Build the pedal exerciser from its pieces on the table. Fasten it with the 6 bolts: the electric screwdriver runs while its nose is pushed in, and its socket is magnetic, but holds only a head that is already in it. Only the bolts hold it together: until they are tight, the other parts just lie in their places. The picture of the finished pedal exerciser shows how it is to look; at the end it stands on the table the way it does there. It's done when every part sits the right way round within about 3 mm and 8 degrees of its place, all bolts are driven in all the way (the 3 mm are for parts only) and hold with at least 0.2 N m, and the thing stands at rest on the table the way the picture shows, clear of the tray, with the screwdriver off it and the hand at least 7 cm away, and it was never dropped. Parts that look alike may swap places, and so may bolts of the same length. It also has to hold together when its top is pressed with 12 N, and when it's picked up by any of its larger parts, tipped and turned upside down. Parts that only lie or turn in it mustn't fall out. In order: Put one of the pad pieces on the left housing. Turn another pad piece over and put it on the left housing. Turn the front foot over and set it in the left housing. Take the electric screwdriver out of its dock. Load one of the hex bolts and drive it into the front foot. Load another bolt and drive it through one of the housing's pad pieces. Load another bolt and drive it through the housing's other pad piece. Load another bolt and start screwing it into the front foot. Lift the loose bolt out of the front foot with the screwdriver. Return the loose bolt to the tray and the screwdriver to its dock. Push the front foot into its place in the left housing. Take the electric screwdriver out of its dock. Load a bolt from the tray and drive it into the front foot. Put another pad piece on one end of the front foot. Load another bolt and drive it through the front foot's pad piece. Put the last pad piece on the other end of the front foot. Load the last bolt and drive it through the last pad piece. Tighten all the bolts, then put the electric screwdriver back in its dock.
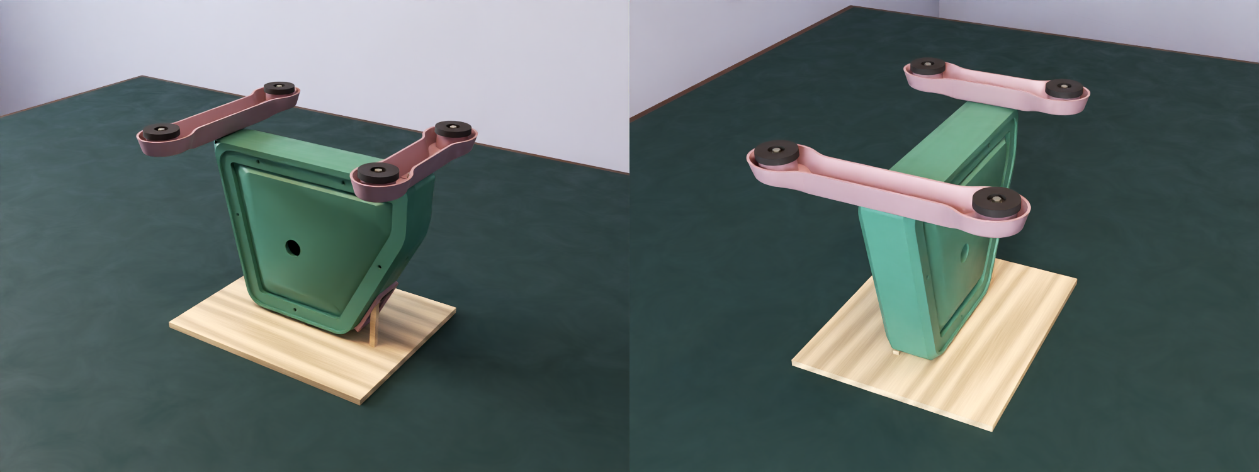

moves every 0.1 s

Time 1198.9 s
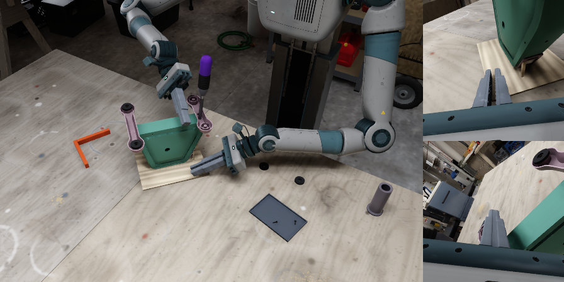C544 R484688465529536411442581514000e430667602 L486738463412546489488501599008e630707475

hold
hold
hold
hold
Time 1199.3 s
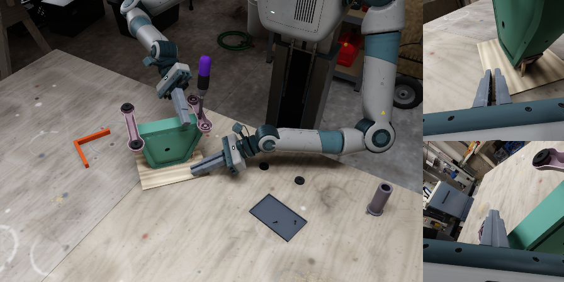C544 R484688465530536411442581514000e430667602 L486738463412546489488501599008e630707475

hold
hold
hold
hold
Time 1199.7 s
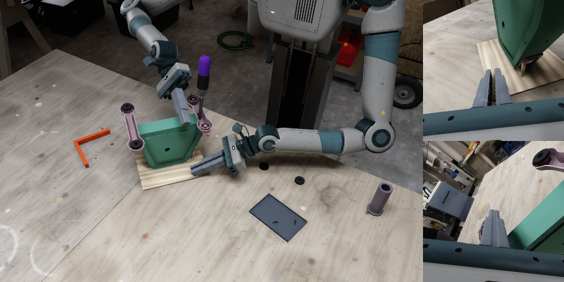C544 R484688465529536411442581514000e430667602 L486738463412546489488501599008e630707475

hold
hold
hold
hold
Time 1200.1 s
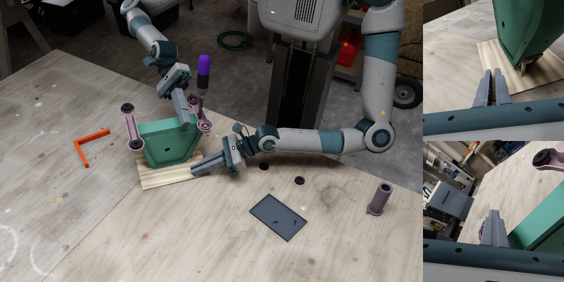C544 R484688465529536411442581514000e430667602 L486738463412546489488501599008e630707475

hold
hold
hold
hold
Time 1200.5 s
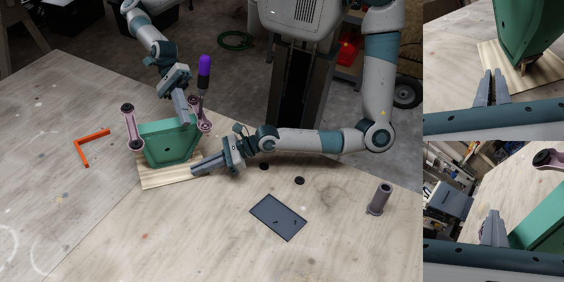C544 R484688465529536411442581514000e430667602 L486738463412546489488501599008e630707475

hold
hold
hold
hold
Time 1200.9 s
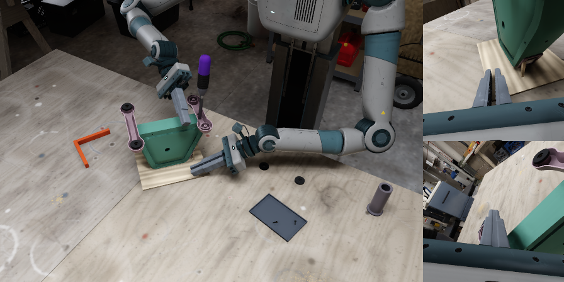C544 R484688465529536411442581514000e430667602 L486738463412546489488501599008e630707475

hold
hold
hold
hold
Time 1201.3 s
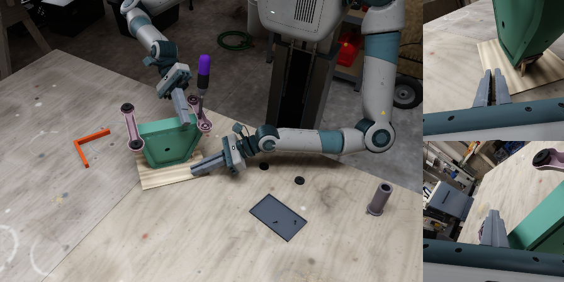C544 R484688465529536411442581514000e430667602 L486738463412546489488501599008e630707475

hold
hold
hold
hold
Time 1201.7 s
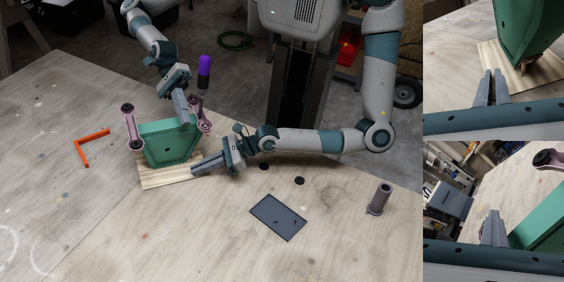C544 R484688465529536411442581514000e430667602 L486738463412546489488501599008e630707475

hold
hold
hold
hold
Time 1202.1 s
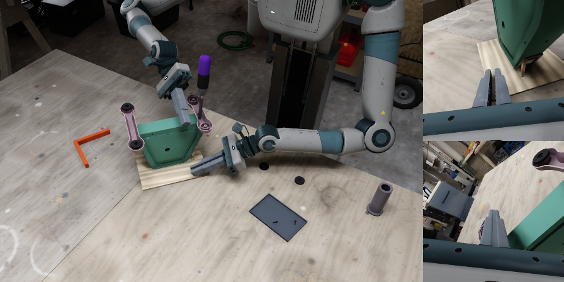C544 R484688465529536411442581514000e430667602 L486738463412546489488501599008e630707475

hold
hold
hold
hold
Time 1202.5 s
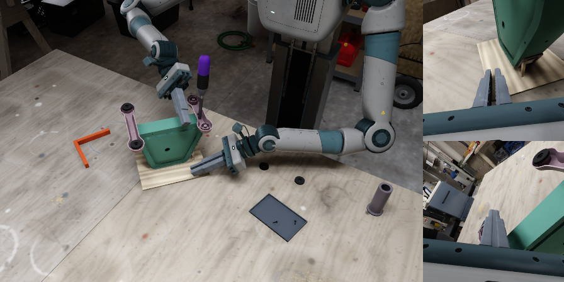C544 R484688465530536411442581514000e430667602 L486738463412546489488501599008e630707475

hold
hold
hold
hold
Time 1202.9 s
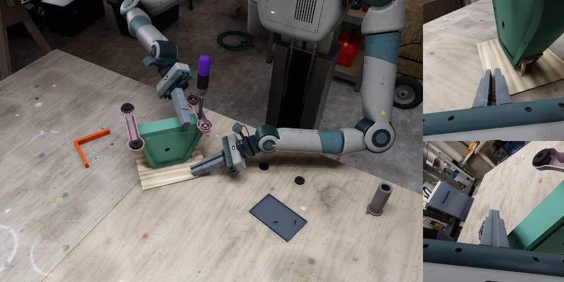C544 R484688465530536411442581514000e430667602 L486738463412546489488501599008e630707475

hold
hold
hold
hold
